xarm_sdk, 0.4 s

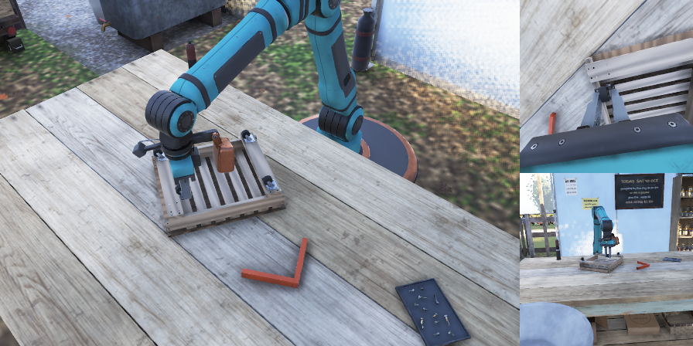R 833 77 115, -1 1 -100, -48 -88 0, 19. Base. Camera 1261 757 889, -52 -52 -68, -69 72 -1
arm.set_servo_cartesian([832.6, 77.3, 114.9, -179.9, 0.6, -28.9])
arm.set_gripper_position(146)
base.move(0.0, 0.0, 0.0)

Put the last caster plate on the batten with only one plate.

arm.set_servo_cartesian([835.1, 77.2, 111.2, -180.2, 0.4, -28.8])
arm.set_gripper_position(85)
base.move(-0.1, -0.1, 0.0)
